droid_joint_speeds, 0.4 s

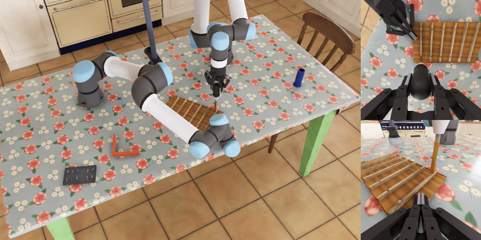R joints 24 74 26 40 58 17, 564 92 788, -88 19 -43, 21 98 1, 0. L joints 18 2 110 112 90 -34, 475 144 961, 1 0 -100, -79 -62 -1, 36. Camera 1603 -565 2151, -62 28 -73, 42 91 -1

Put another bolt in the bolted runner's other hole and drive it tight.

[0.00, 0.00, 0.00, 0.00, 0.00, 0.00, 1.00, 0.00, 0.01, 0.02, 0.03, 0.00, 0.00, 0.69]
